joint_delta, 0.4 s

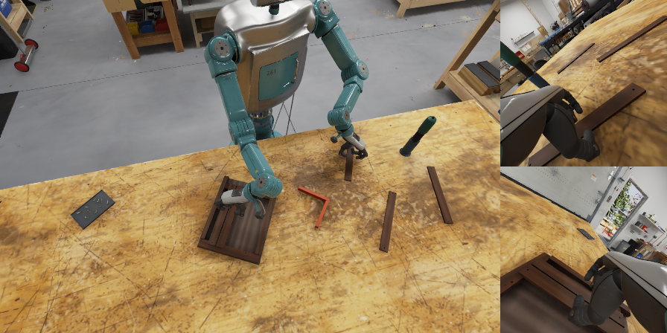R joints 56 9 9 57 -49 -115 111, 525 -486 73, 4 -25 -97, -74 -66 14, 21, tips 16 22 106, 17 72 108, 7 44 74. L joints 59 18 -71 87 13 -93 105, 569 109 6, 10 -11 -99, -74 -67 0, 23, tips 17 -21 107, 17 -73 107, 6 -43 74. Torso joints 254. Base. Camera 894 -604 961, -47 27 -84, 54 84 -3

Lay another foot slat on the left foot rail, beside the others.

R500500500500500500500499t500500500i500500500m500500500 L493499497493494509503499t500500500i500500500m500500500 B500500500
